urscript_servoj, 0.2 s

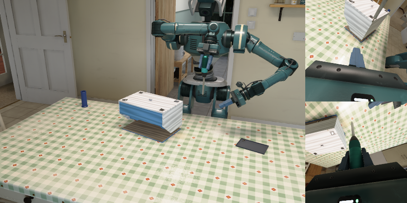R joints 105 2 -88 97 -100 100 -72, 430 57 398, 43 -11 -90, 25 97 0, 34. L joints 25 63 -49 107 -63 40 -65, 417 164 184, 22 -84 -49, -94 -31 10, 0. Torso joints 479. Base. Camera 1869 270 757, -88 -31 -36, -33 94 0
servoj([1.8314, 0.0397, -1.5312, 1.6986, -1.7388, 1.7379, -1.2633]) # right
rq_move(177) # right
servoj([0.4289, 1.0990, -0.8570, 1.8612, -1.0969, 0.6959, -1.1363]) # left
rq_move(255) # left
set_torso([0.479])
set_base([0.000, 0.000, 0.0000])

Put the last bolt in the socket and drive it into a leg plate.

servoj([1.8668, 0.1421, -1.5643, 1.7887, -1.7071, 1.7020, -1.2676]) # right
rq_move(253) # right
servoj([0.5966, 1.1303, -1.0064, 1.8449, -1.3916, 0.7892, -0.7695]) # left
rq_move(246) # left
